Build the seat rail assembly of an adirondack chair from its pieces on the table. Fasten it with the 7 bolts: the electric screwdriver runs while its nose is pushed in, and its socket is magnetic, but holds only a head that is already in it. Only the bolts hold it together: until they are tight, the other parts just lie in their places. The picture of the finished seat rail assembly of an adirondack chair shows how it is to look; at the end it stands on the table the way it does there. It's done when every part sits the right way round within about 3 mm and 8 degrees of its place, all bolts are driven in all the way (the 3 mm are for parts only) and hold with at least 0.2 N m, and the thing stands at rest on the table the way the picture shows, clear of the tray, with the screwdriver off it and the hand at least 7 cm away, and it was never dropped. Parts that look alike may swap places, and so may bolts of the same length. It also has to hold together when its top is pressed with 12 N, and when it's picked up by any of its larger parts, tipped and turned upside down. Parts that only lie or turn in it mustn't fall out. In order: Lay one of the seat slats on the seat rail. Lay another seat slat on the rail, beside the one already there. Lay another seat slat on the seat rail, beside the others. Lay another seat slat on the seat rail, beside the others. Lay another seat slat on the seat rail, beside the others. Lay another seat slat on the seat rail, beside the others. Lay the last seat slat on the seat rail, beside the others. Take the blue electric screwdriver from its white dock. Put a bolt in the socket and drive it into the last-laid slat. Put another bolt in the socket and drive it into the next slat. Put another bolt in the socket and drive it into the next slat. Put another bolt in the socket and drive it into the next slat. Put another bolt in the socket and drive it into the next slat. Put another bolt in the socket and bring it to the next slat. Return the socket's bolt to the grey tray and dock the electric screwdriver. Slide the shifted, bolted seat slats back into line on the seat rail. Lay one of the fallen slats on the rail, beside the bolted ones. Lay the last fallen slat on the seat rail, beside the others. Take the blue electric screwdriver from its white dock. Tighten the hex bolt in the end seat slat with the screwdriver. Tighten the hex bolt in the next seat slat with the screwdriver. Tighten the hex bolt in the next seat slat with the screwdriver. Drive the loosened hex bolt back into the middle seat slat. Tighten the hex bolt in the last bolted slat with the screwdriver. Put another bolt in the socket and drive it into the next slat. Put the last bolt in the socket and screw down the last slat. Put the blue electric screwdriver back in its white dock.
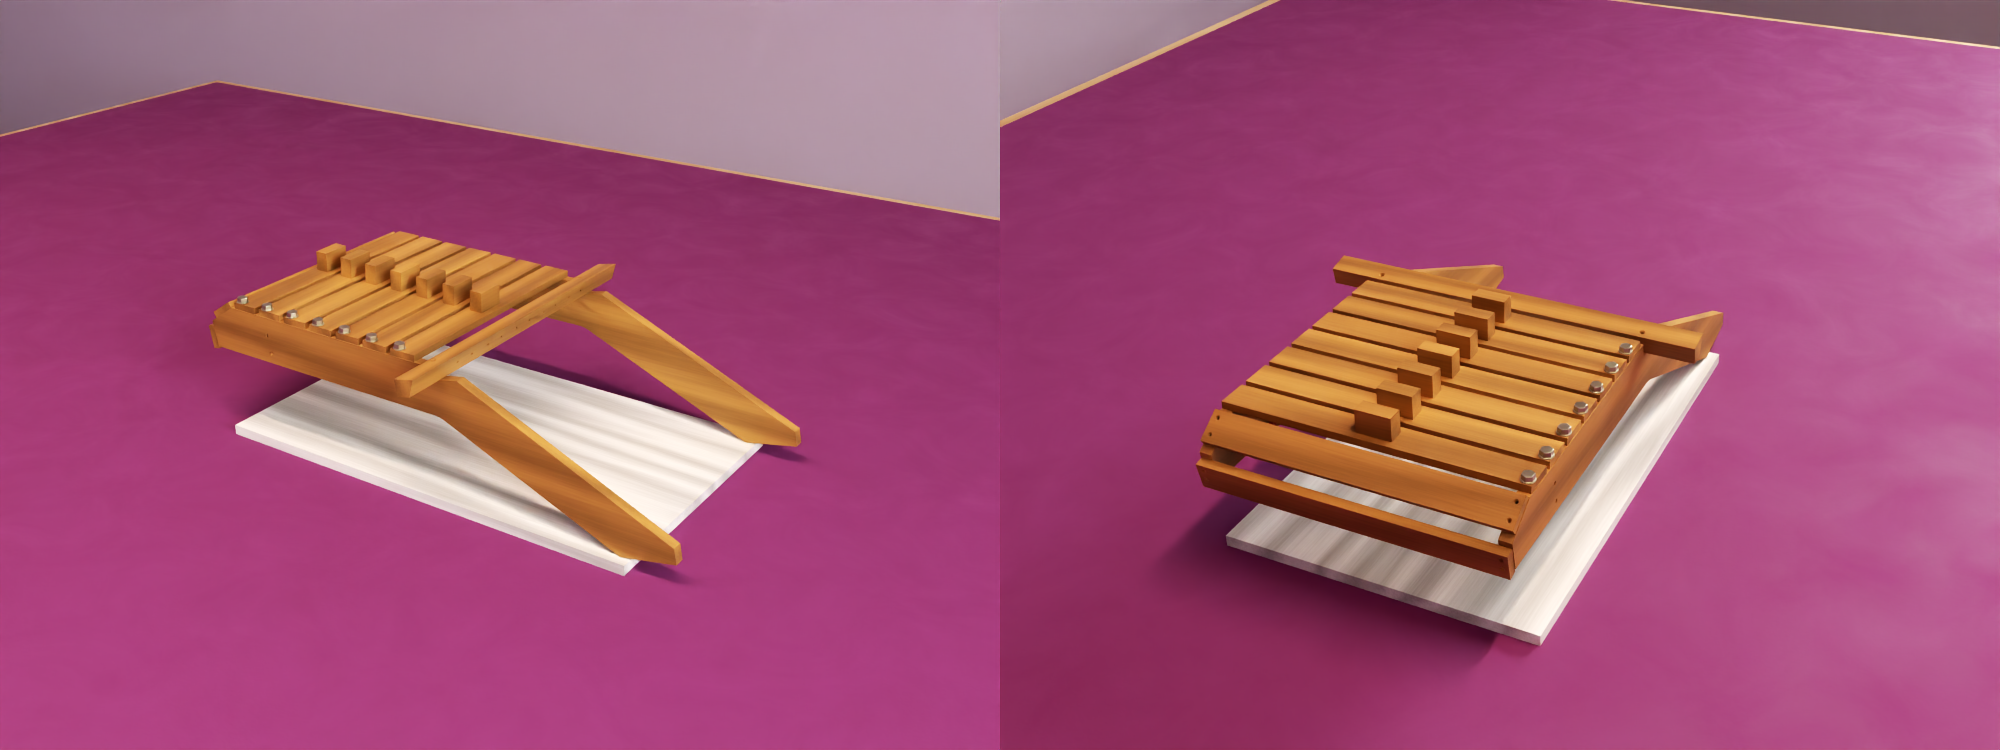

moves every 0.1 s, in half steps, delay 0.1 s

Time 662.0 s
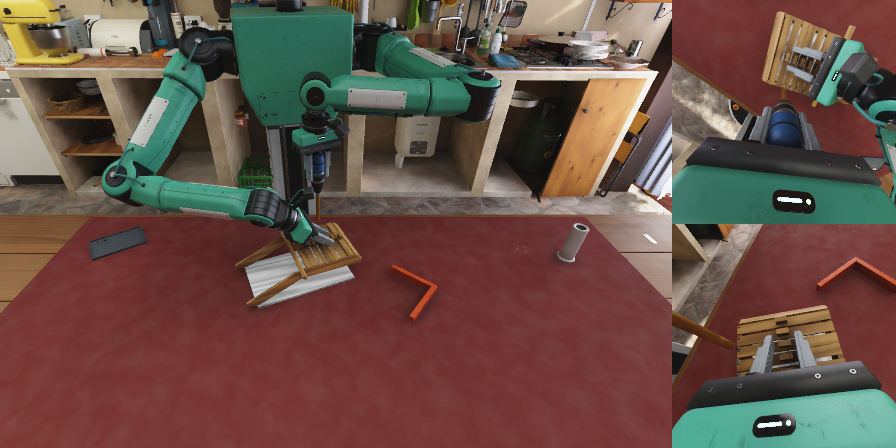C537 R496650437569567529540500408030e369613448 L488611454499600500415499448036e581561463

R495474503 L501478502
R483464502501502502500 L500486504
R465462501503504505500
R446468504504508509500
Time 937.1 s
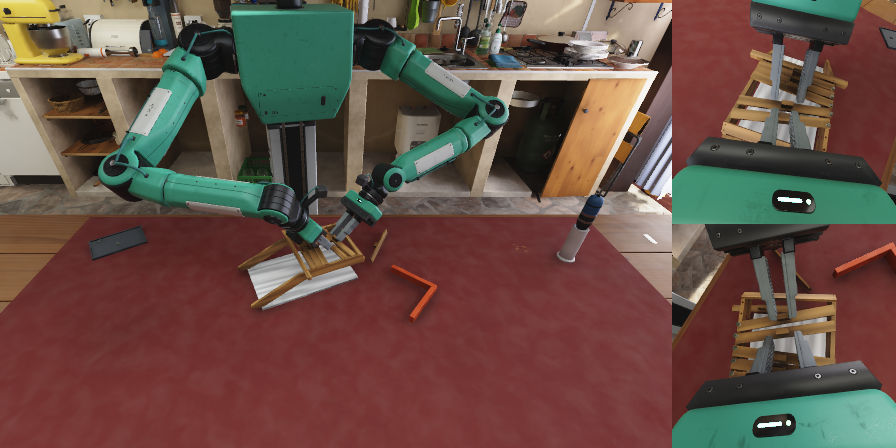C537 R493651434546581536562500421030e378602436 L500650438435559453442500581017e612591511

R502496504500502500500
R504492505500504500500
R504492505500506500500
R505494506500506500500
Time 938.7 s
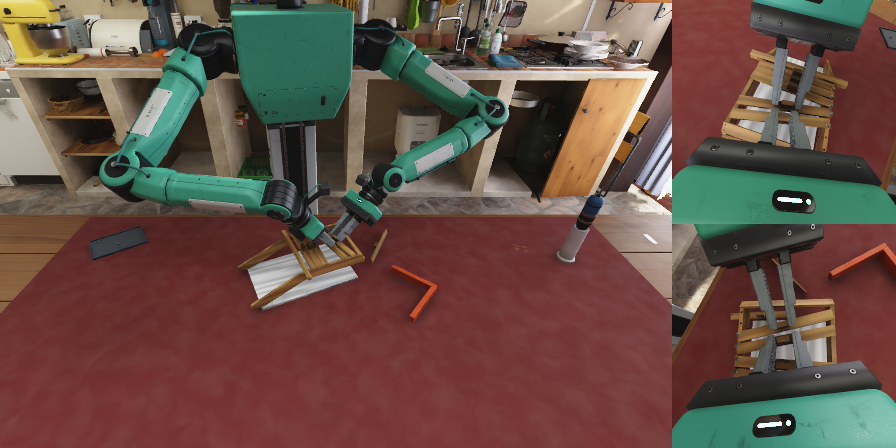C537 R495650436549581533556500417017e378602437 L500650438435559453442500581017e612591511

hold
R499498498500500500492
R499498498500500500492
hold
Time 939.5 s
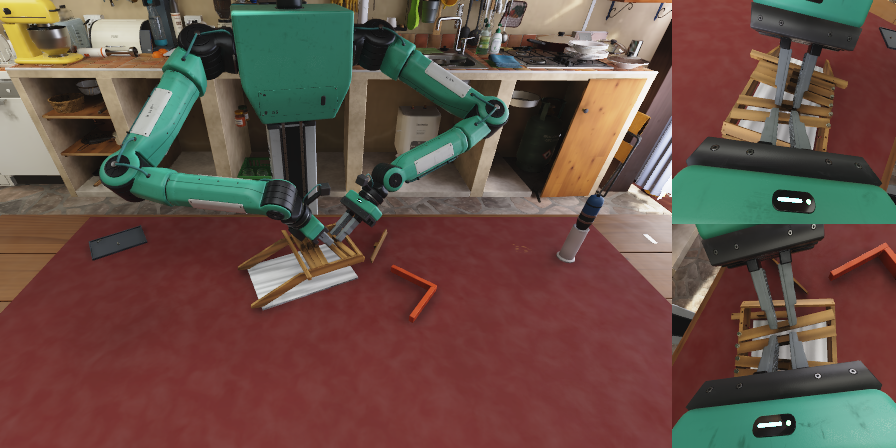C537 R495650436549581533556500417016e378602437 L500650438435559453442500581017e612591511

hold
hold
hold
hold
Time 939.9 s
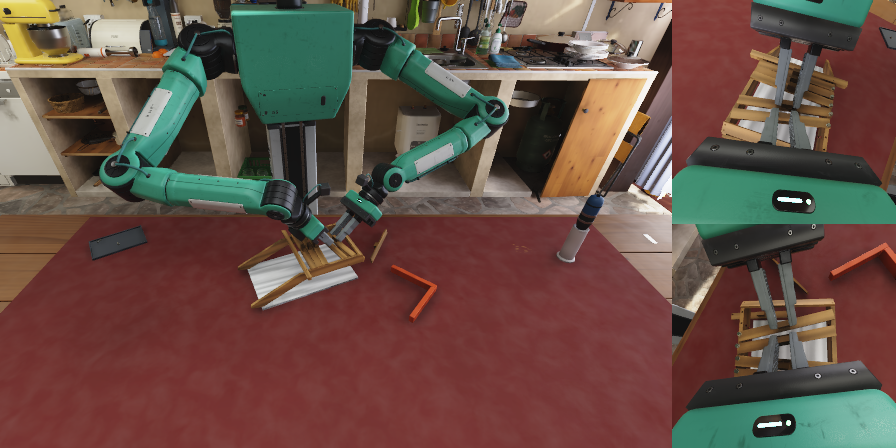C537 R495650436549581533556500417016e378602437 L500650438435559453442500581017e612591511

hold
hold
hold
hold
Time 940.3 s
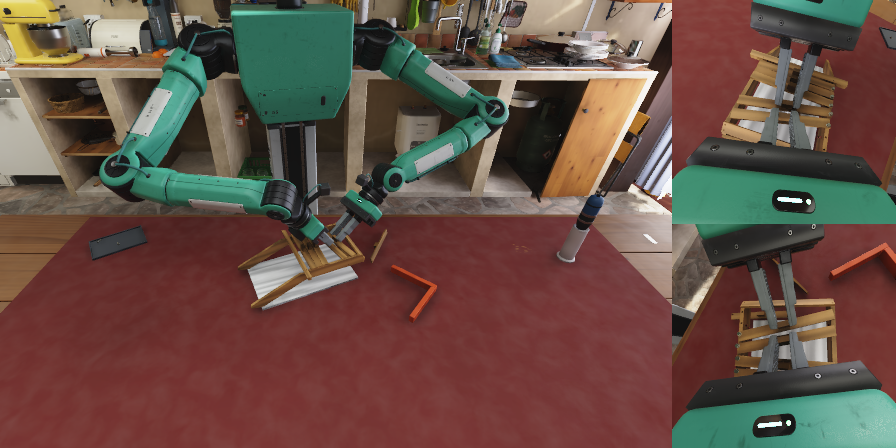C537 R495650436549581533556500417016e378602437 L500650438435559453442500581017e612591511

hold
hold
hold
hold
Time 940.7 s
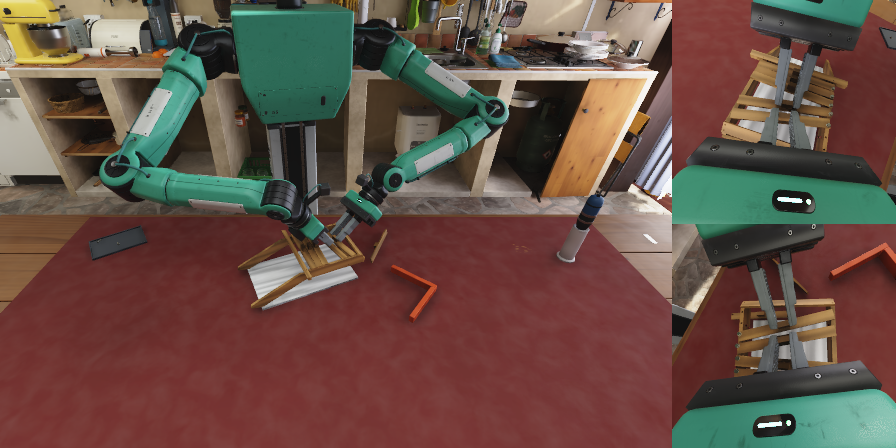C537 R495650436549581533556500417016e378602437 L500650438435559453442500581017e612591511

hold
hold
hold
hold
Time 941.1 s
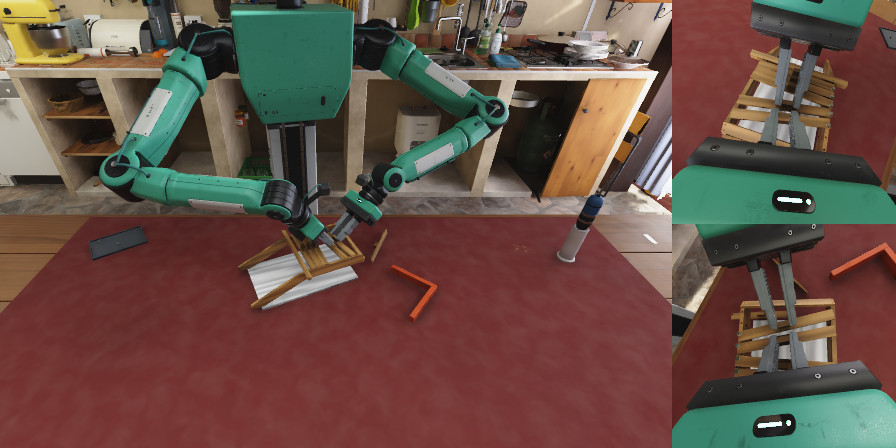C537 R495650436549581533556500417016e378602437 L500650438435559453442500581017e612591511

hold
hold
hold
hold
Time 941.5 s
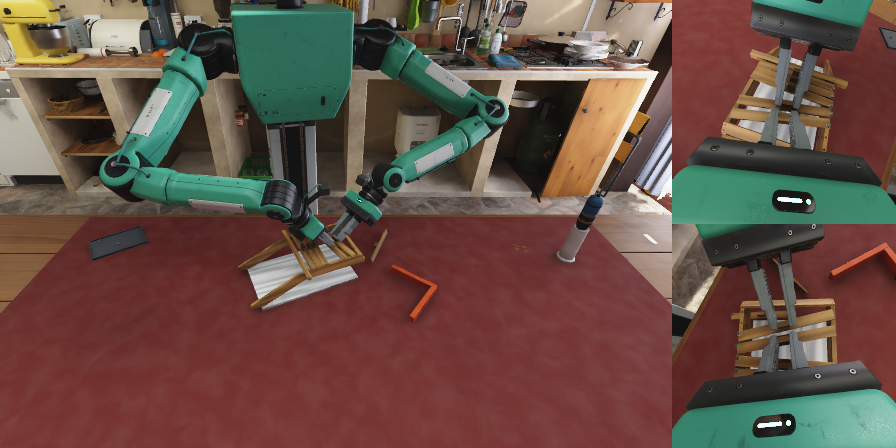C537 R495650436549581533556500417016e378602437 L500650438435559453442500581017e612591511

hold
hold
hold
hold
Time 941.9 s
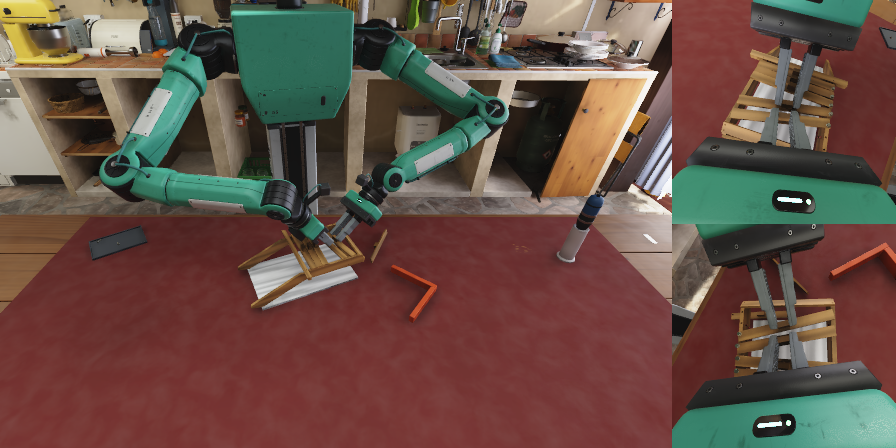C537 R495650436549581533556500417016e378602437 L500650438435559453442500581017e612591511

hold
hold
hold
hold
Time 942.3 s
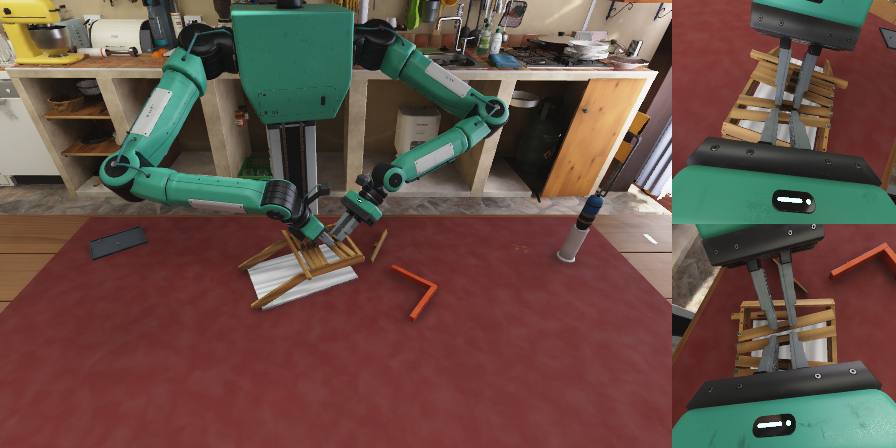C537 R495650436549581533556500417016e378602437 L500650438435559453442500581017e612591511

hold
hold
hold
hold
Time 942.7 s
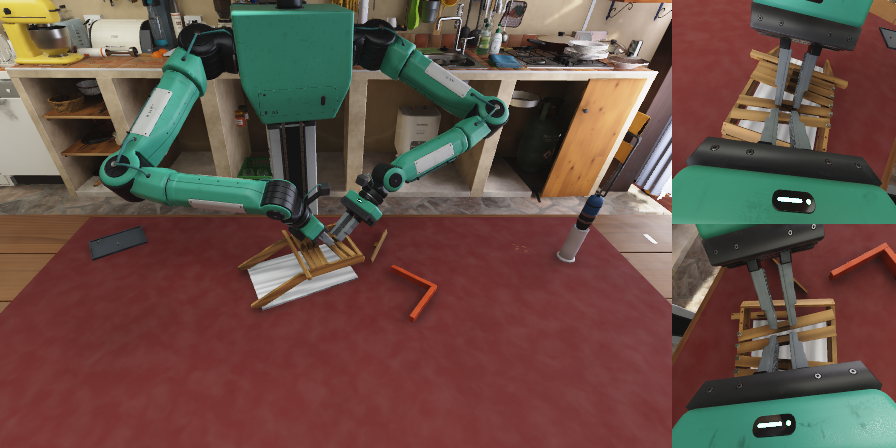C537 R495650436549581533556500417016e378602437 L500650438435559453442500581017e612591511

hold
hold
hold
hold
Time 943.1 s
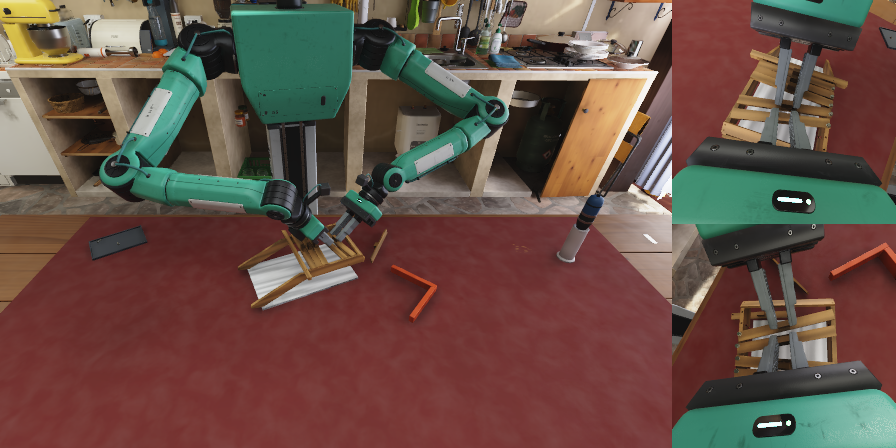C537 R495650436549581533556500417016e378602437 L500650438435559453442500581017e612591511

hold
hold
hold
hold
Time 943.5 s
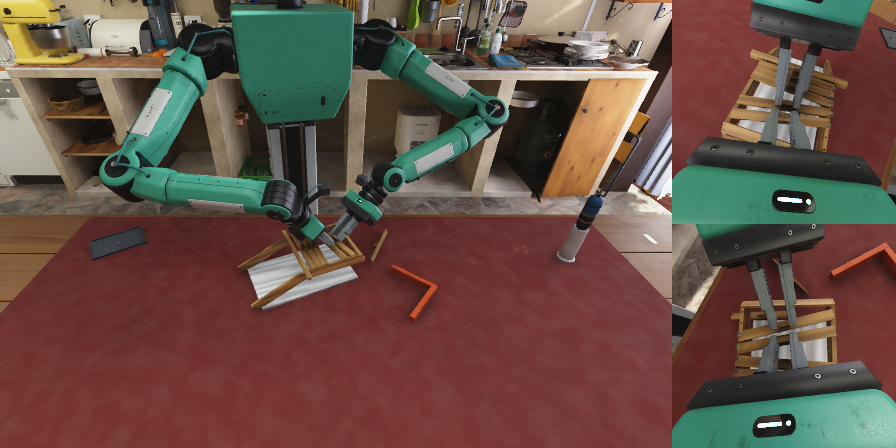C537 R495650436549581533556500417016e378602437 L500650438435559453442500581017e612591511

hold
hold
hold
hold
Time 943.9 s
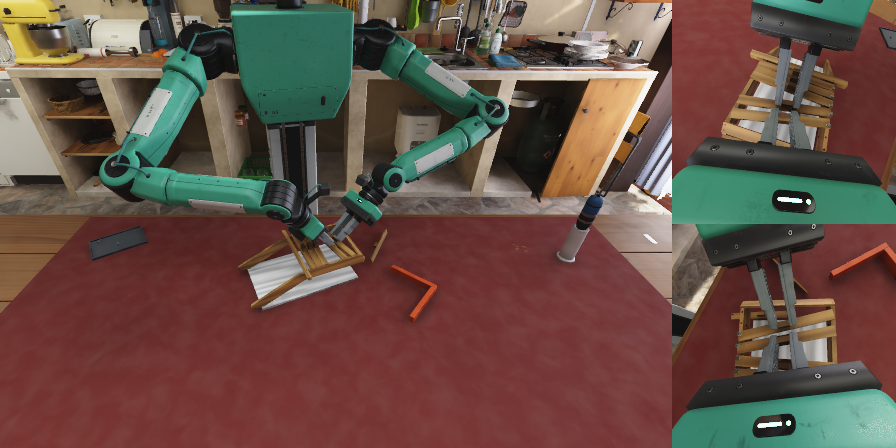C537 R495650436549581533556500417016e378602437 L500650438435559453442500581017e612591511

hold
hold
hold
hold
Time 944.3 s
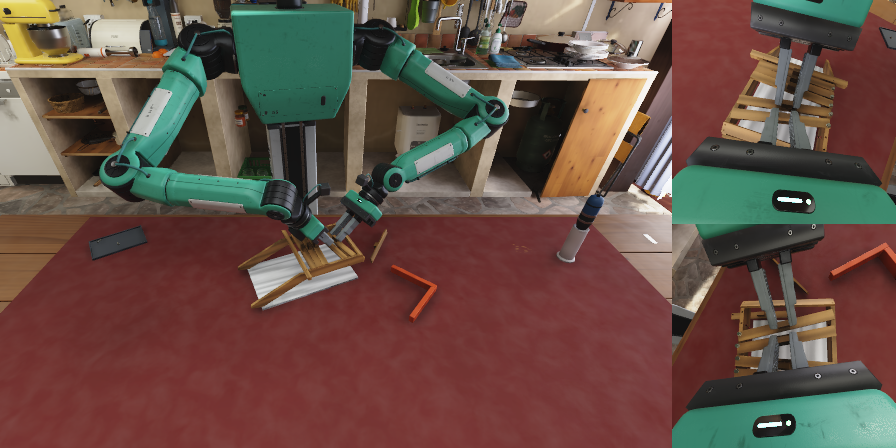C537 R495650436549581533556500417016e378602437 L500650438435559453442500581017e612591511

hold
R497500499500504500500
R496500497
R494502496500506500500
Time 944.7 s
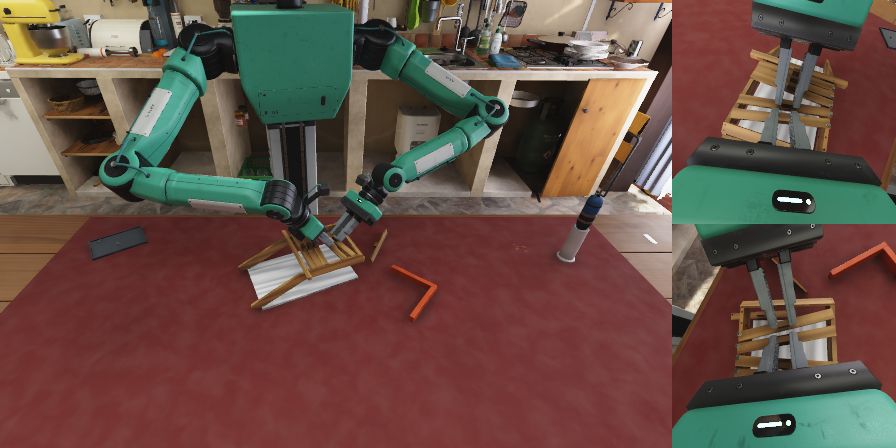C537 R495650436549581533555500417016e377602437 L500650438435559453442500581017e612591511

R493502495498506501500
R490502494498506501500
R490500494500504500500
R492500493500504500500
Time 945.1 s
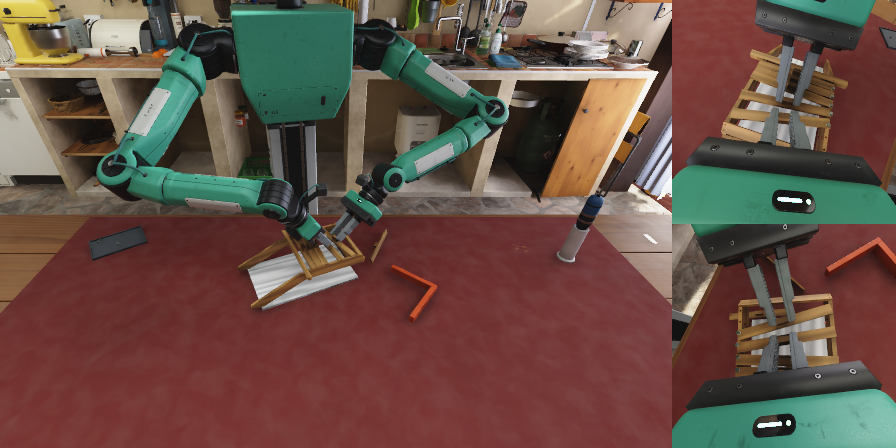C537 R494650435551580530551500414016e375602438 L500650438435559453442500581017e612591511

R492500493498504501500
R492502493498506501500
R492502493
hold
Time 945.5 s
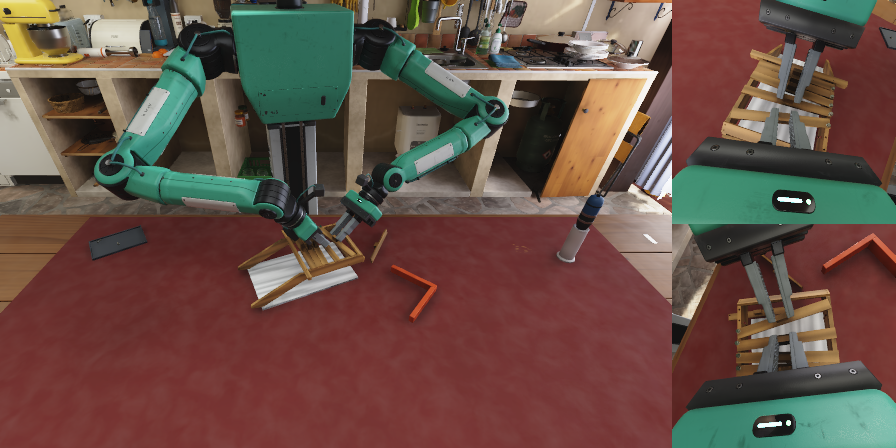C537 R493650435552580529548500412016e373602439 L500650438435559453442500581017e612591510

R495502494
hold
hold
hold
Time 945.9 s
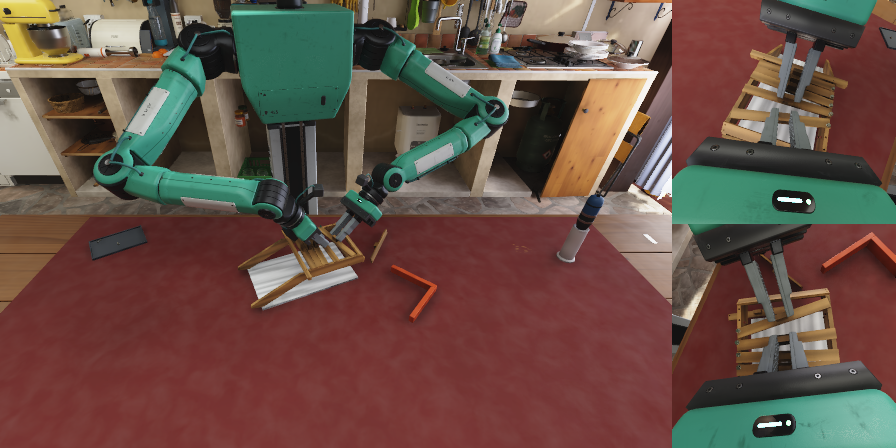C537 R493650435552580529548500412016e373602439 L500650438435559453442500581017e612591510

hold
hold
hold
hold
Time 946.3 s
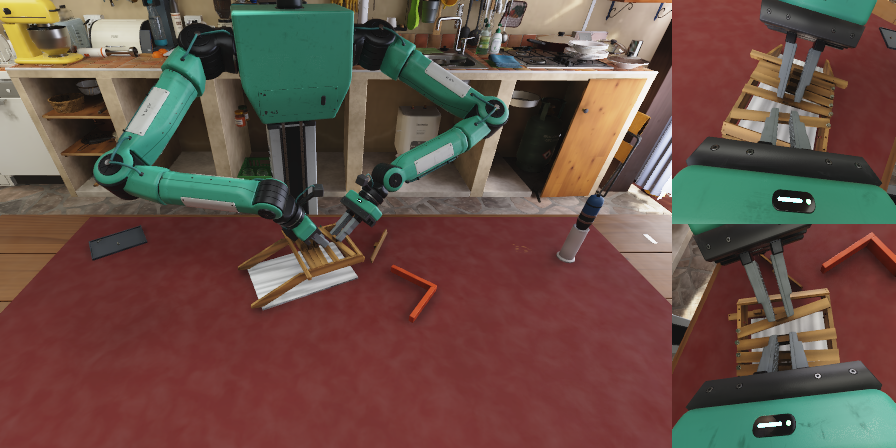C537 R493650435552580529548500412016e373602439 L500650438435559453442500581017e612591510

hold
hold
hold
hold
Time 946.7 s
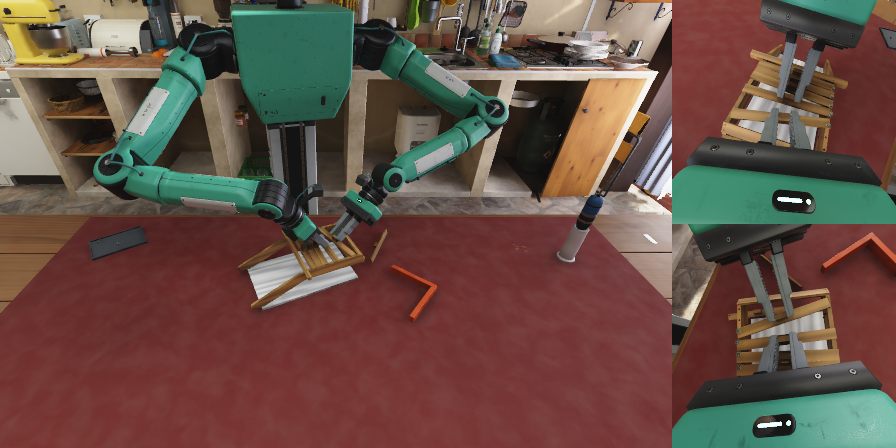C537 R493650435552580529548500412016e373602439 L500650438435559453442500581017e612591510

hold
hold
hold
hold
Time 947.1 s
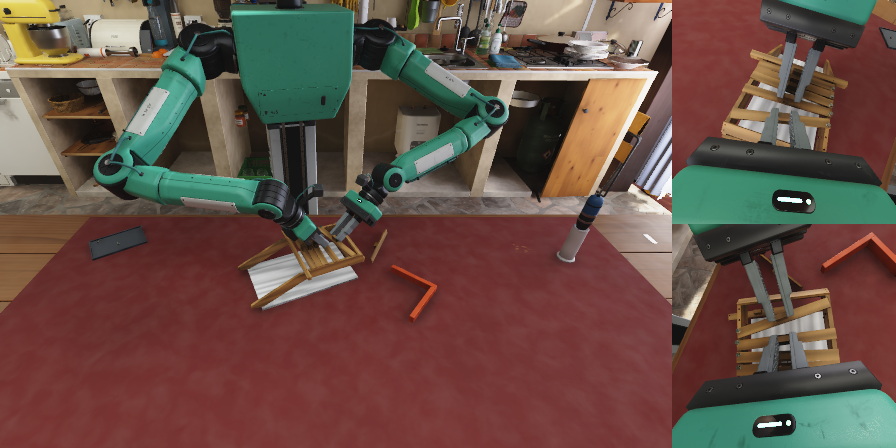C537 R493650435552580529548500412016e373602439 L500650438435559453442500581017e612591510

hold
hold
hold
R496502495498500501500
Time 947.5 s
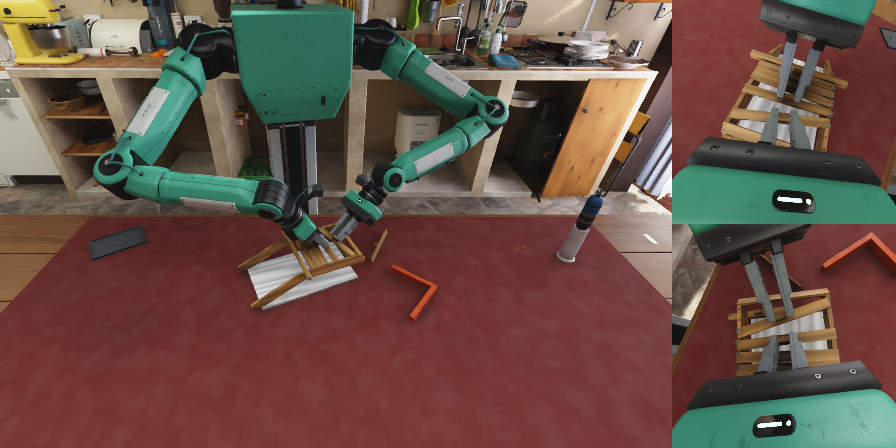C537 R493650435552580529548500412016e373602439 L500650438435559453442500581017e612591510

hold
hold
hold
hold
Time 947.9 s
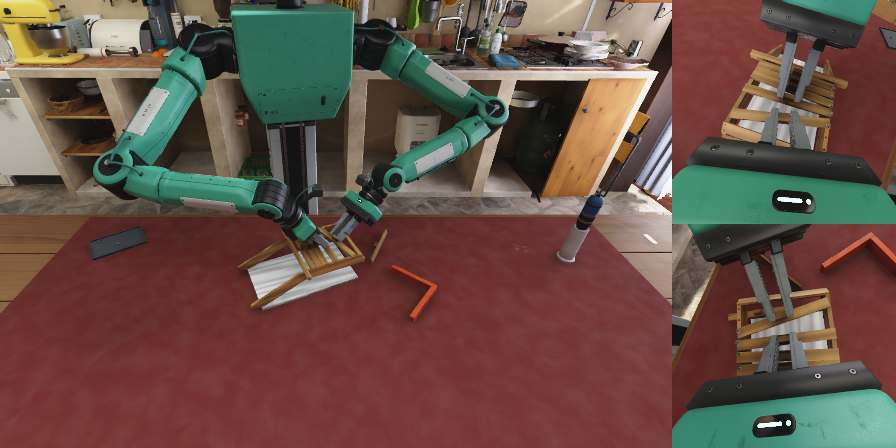C537 R492650434553580529548500412016e373602439 L500650438435559453442500581017e612591510

hold
hold
hold
hold
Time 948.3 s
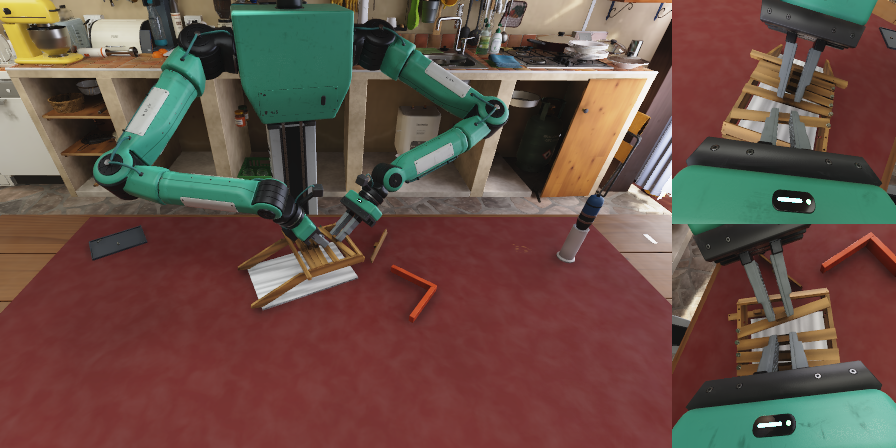C537 R492650434553580529548500412016e373602439 L500650438435559453442500581017e612591510

hold
hold
hold
hold
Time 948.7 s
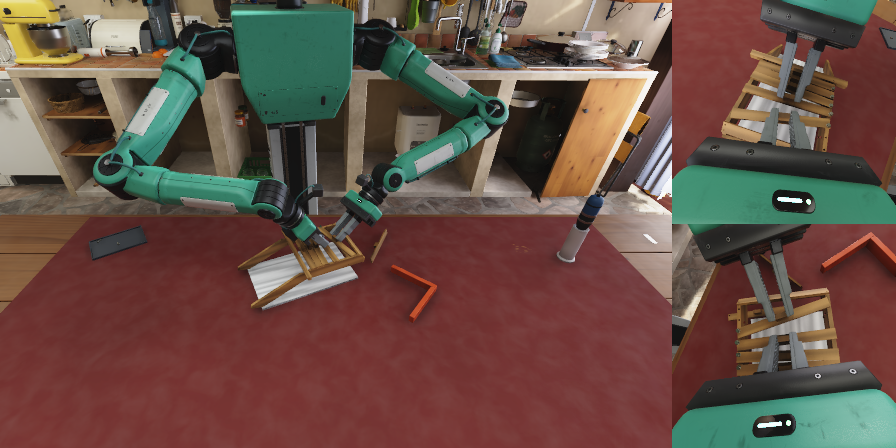C537 R492650434553580529548500412016e373602439 L500650438435559453442500581017e612591511

hold
hold
hold
hold
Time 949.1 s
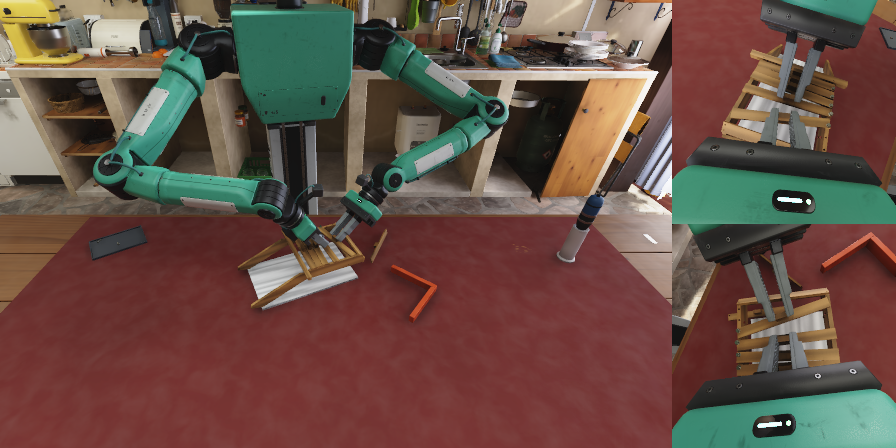C537 R492650434553580529548500412016e373602439 L500650438435559453442500581017e612591511

hold
hold
hold
hold
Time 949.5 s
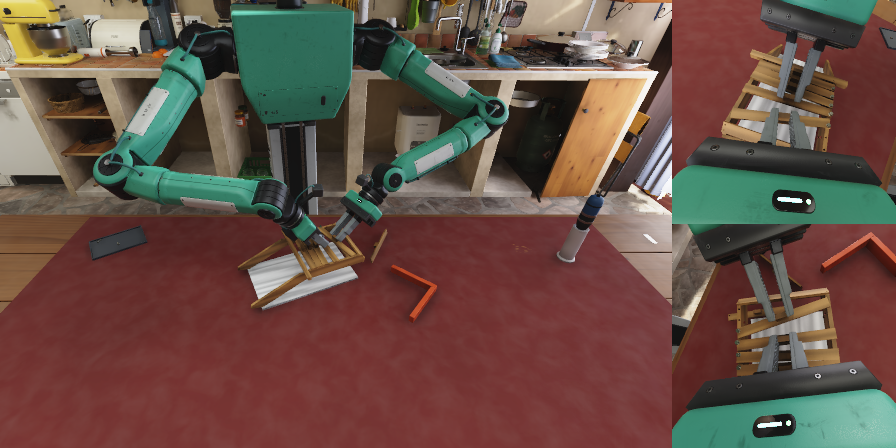C537 R492650434553580529548500412016e373602439 L500650438435559453442500581017e612591511

hold
hold
hold
hold
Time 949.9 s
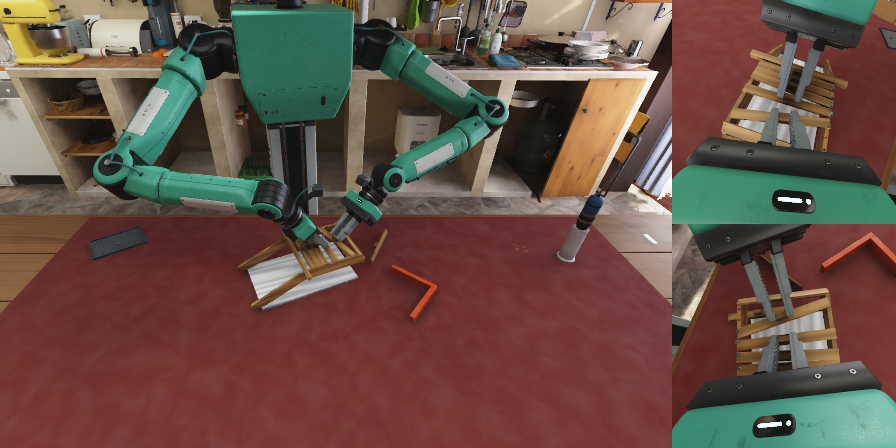C537 R492650434553580529548500412016e373602439 L500650438435559453442500581017e612591511

hold
hold
R496502495498500501500
R496502495498504501500
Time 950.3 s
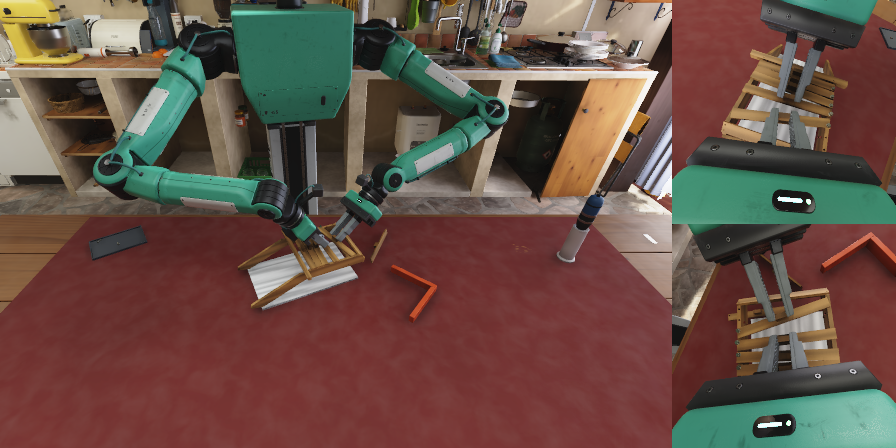C537 R492650434553580528548500412016e373602439 L500650438435559453442500581017e612591511

R495502494
R494502496498504501500
R493502495499506503500
R493502495499506503500
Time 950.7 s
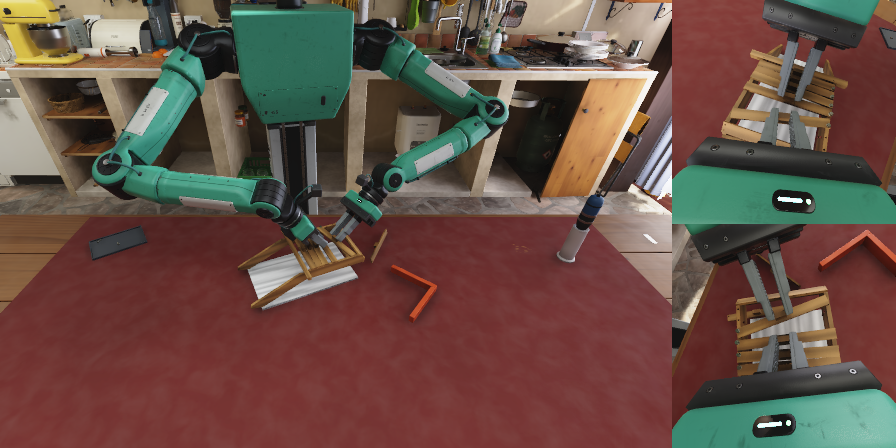C537 R492650434553580526544500410016e372602439 L500650438435559453442500581017e612591511

R494502496498504501500
hold
hold
hold
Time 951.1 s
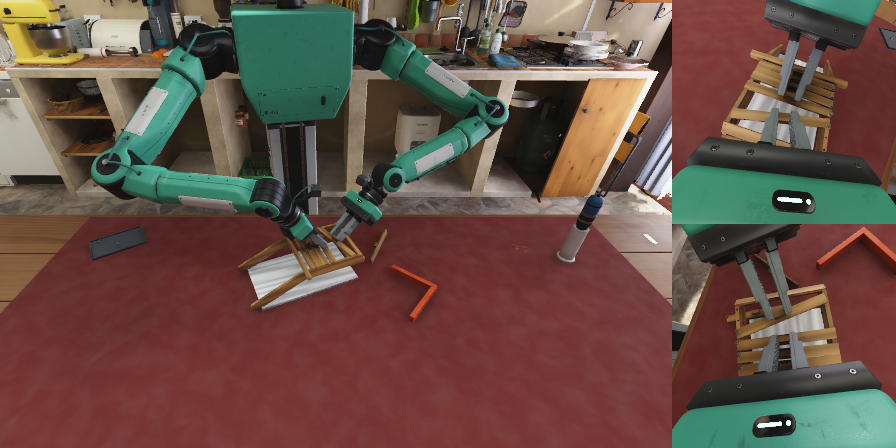C537 R492650434554580526543500410016e371602440 L500650438435559453442500581017e612592511

hold
hold
hold
hold
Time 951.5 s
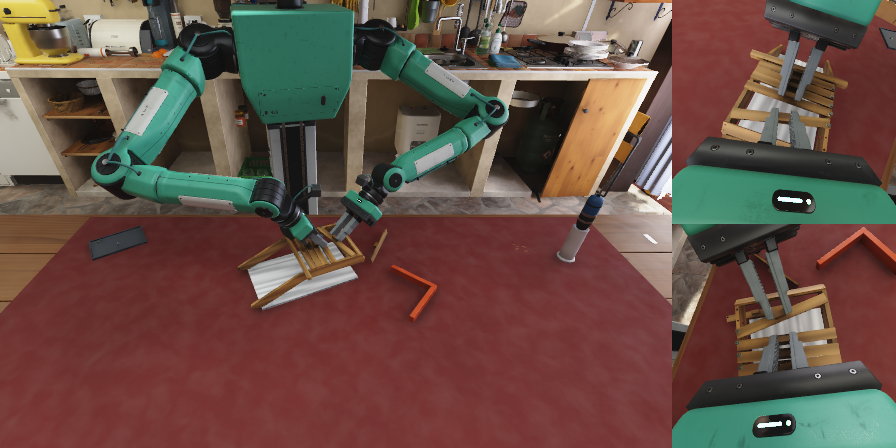C537 R492650434554580526543500410016e371602440 L500650438435559453442500581017e612592511

hold
hold
hold
hold
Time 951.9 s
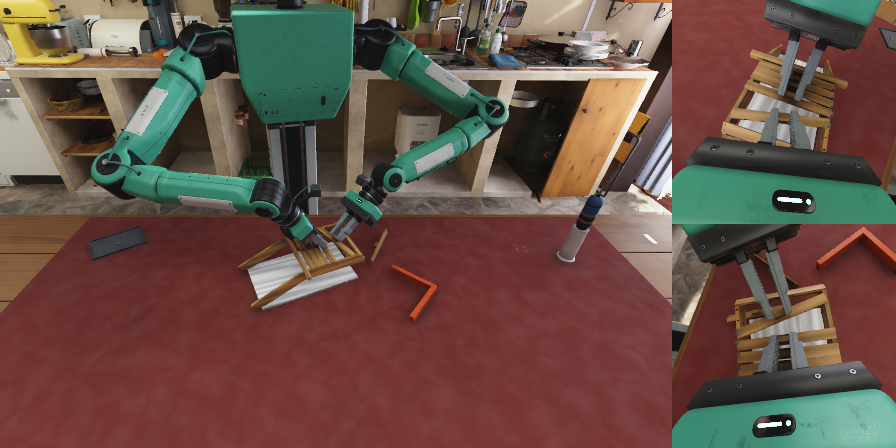C537 R492650434554580525543500410016e371602440 L500650438435559453442500581017e612592511

hold
hold
hold
hold
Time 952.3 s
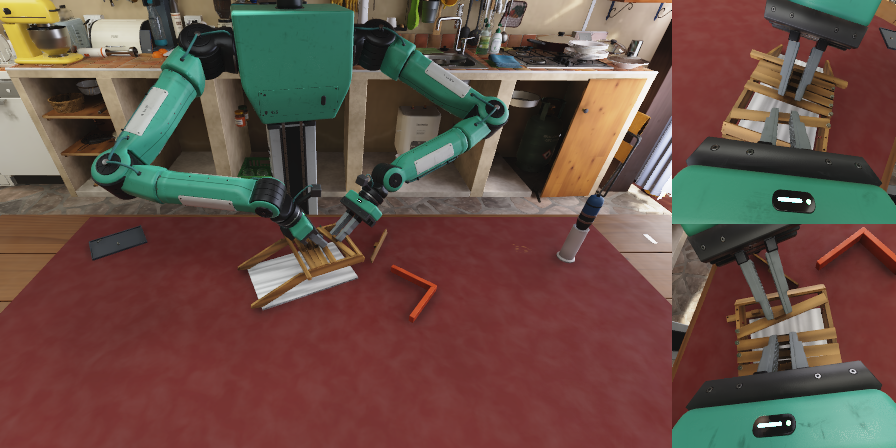C537 R492650434554580525543500410016e371602440 L500650438435559453442500581017e612592511

hold
hold
hold
hold
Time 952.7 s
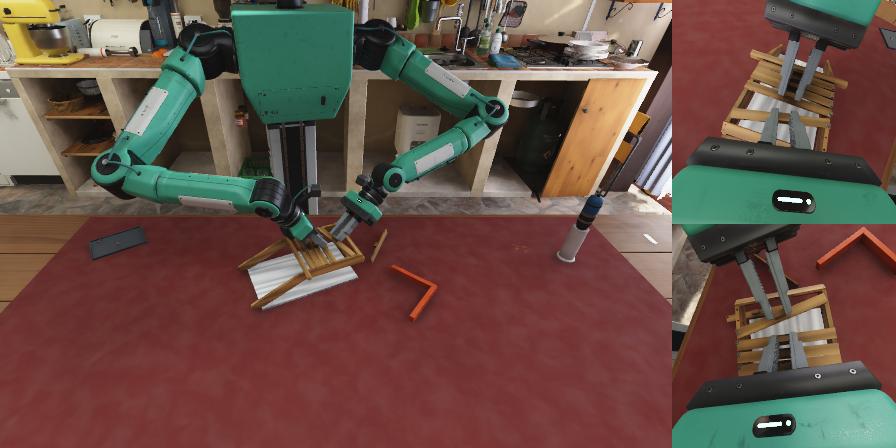C537 R492650434554580525543500410016e371602440 L500650438435559453442500581017e612592511

hold
hold
hold
hold
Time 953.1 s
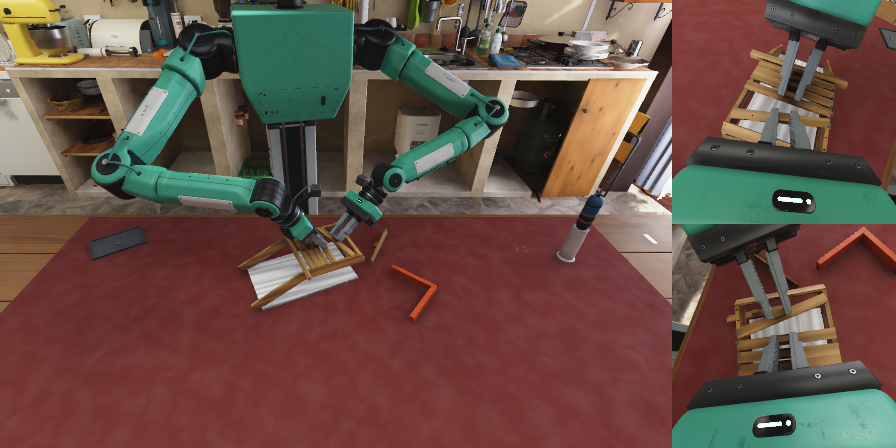C537 R492650434554580525543500410016e371602440 L500650438435559453442500581017e612592511

hold
hold
hold
hold
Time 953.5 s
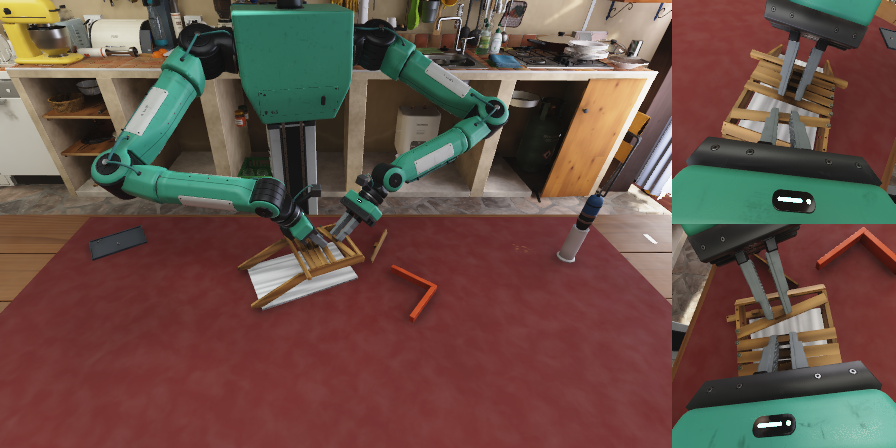C537 R492650434554580525543500410016e371602440 L500650438435559453442500581017e612592511

hold
hold
hold
hold
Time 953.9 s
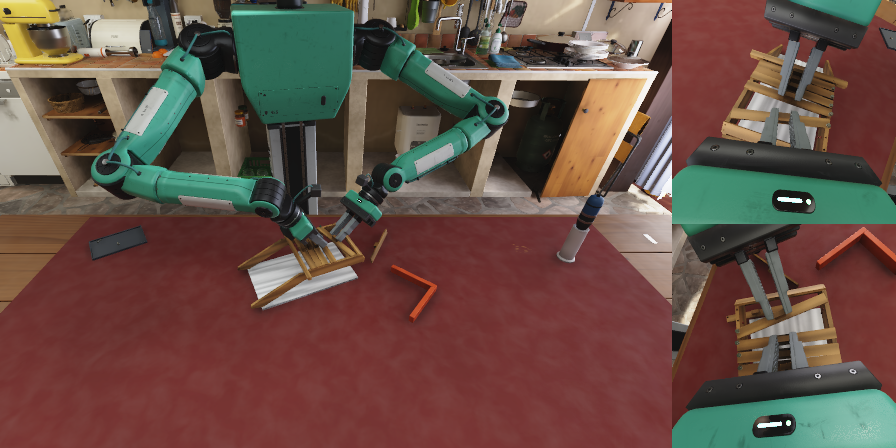C537 R492650434554580525543500410016e371602440 L500650438435559453442500581017e612592511

hold
hold
hold
hold
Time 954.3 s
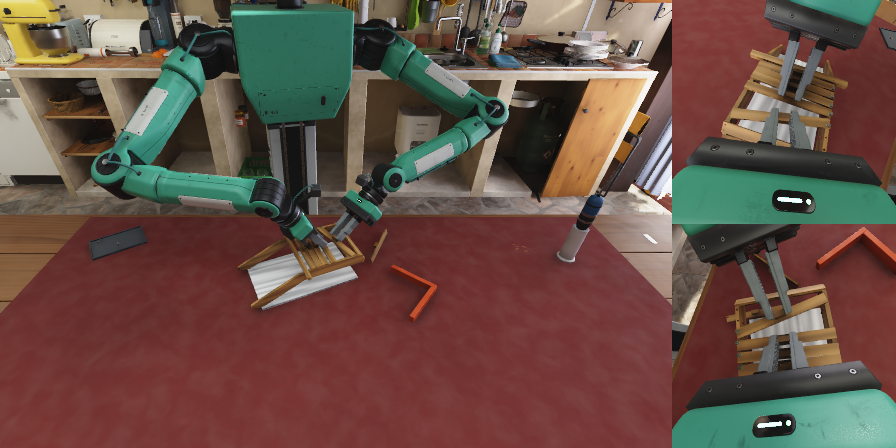C537 R492650434554580525543500410016e371602440 L500650438435559453442500581017e612592511

hold
hold
hold
hold
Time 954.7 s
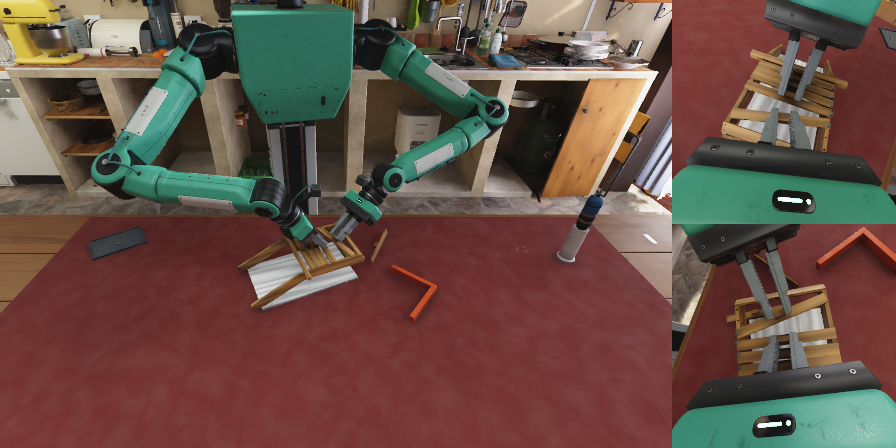C537 R492650434554580525543500410016e371602440 L500650438435559453442500581017e612592511

hold
hold
R496502497
R499502498
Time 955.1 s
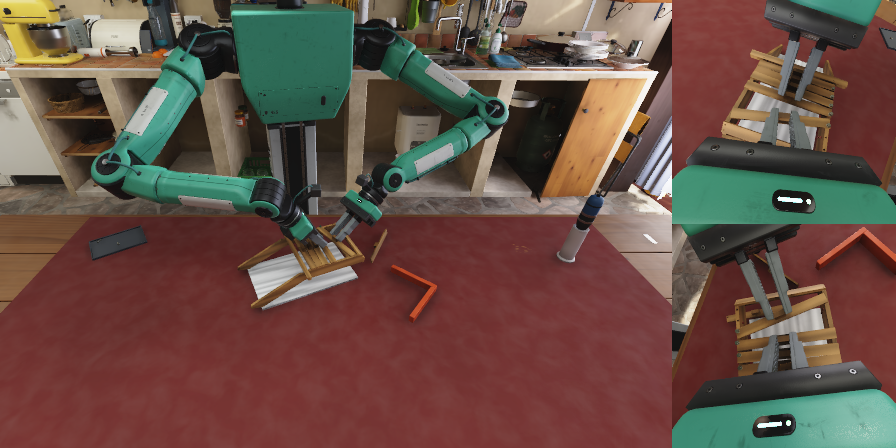C537 R492650434554580525543500410016e371602440 L500650438435559453442500581017e612592511

hold
R502502499
hold
hold
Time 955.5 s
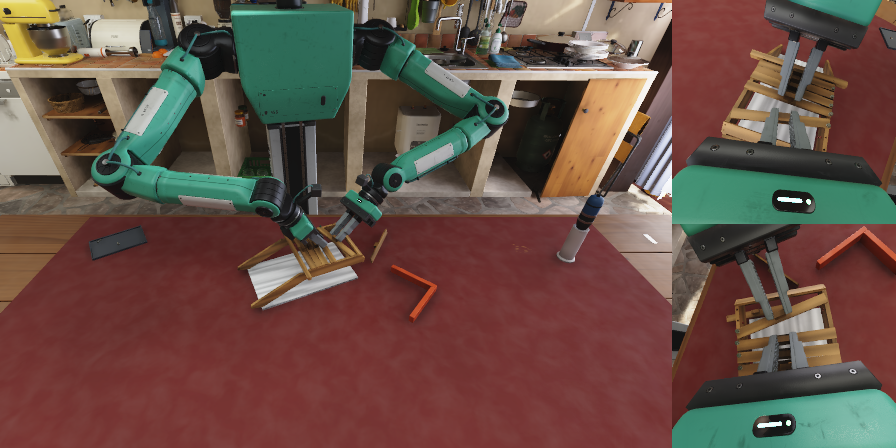C537 R492650434553581525543500410016e372602440 L500650438435559453442500581017e612591511

hold
hold
hold
hold
